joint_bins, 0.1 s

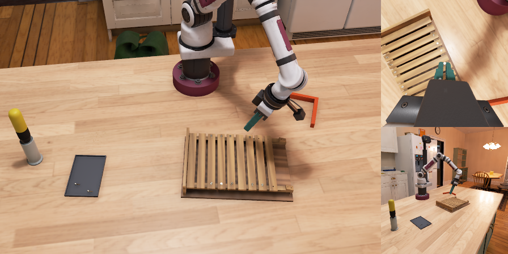R joints -25 39 95 -33 78 139, 338 111 106, -23 -30 -93, -77 64 -2, 6. Camera 1131 -171 995, -67 9 -74, 13 99 0

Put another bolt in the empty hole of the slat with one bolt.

124 136 119 128 134 128 12
